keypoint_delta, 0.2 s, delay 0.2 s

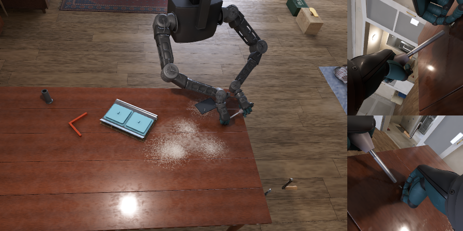R 455 1424 1017, 0 100 0, 42 0 -91, 0, tips 18 39 106, 20 50 107, 7 44 66, -10 42 59. L 631 1388 1060, 55 73 -41, -2 50 86, 0, tips 36 -60 104, 19 -34 73, 5 -33 72, -9 -30 66. Base. Camera 1419, 6 80 59, 100 -8 0

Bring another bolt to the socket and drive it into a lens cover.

R500501500t500502499i499499499m500500500r500500500 L500504500500500499500501499t499497499i501490485m500491485r499489487 B500500500
